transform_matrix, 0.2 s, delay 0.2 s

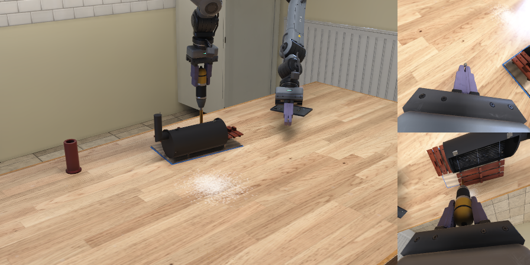R 263 -208 212, -12 3 -99, -24 -97 0, 36. L 471 10 73, 48 -55 -69, -76 -65 -1, 2. Base. Camera 1435 -1183 647, -71 59 -38, 64 77 -1
right matrix: 0.964 -0.238 -0.120 0.263 -0.236 -0.971 0.027 -0.208 -0.123 0.002 -0.992 0.212; gripper: 0.036
left matrix: 0.437 -0.763 0.476 0.471 -0.529 -0.646 -0.550 0.010 0.728 -0.011 -0.686 0.073; gripper: 0.002
base: 0.000 0.000 0.000

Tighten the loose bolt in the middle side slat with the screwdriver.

right matrix: 0.964 -0.241 -0.116 0.263 -0.240 -0.970 0.028 -0.208 -0.119 0.001 -0.993 0.213; gripper: 0.000
left matrix: 0.437 -0.763 0.476 0.471 -0.529 -0.646 -0.551 0.011 0.728 -0.011 -0.686 0.073; gripper: 0.000
